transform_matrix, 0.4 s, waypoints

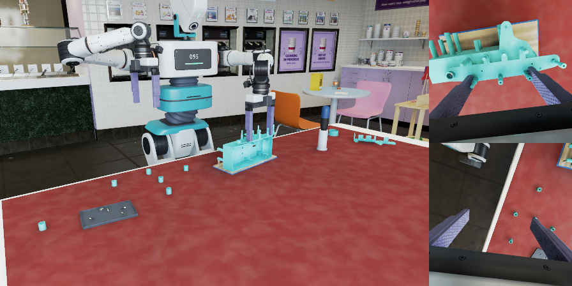R 331 -331 259, 0 0 -100, 98 18 0, 128. L 582 37 124, 1 0 -100, -13 99 0, 113. Base. Camera 1460 -788 462, -79 54 -30, 57 82 -1
right matrix: -0.179 0.984 0.001 0.331 0.984 0.179 -0.005 -0.331 -0.005 0.000 -1.000 0.259; gripper: 0.128
left matrix: -0.991 -0.133 0.014 0.582 -0.133 0.991 0.000 0.037 -0.014 -0.002 -1.000 0.124; gripper: 0.113
base: 0.000 0.000 0.000

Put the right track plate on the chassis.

right matrix: -0.179 0.984 0.000 0.331 0.984 0.179 -0.005 -0.330 -0.005 0.000 -1.000 0.259
left matrix: -0.991 -0.133 0.015 0.582 -0.133 0.991 0.001 0.037 -0.015 -0.001 -1.000 0.120; gripper: 0.103
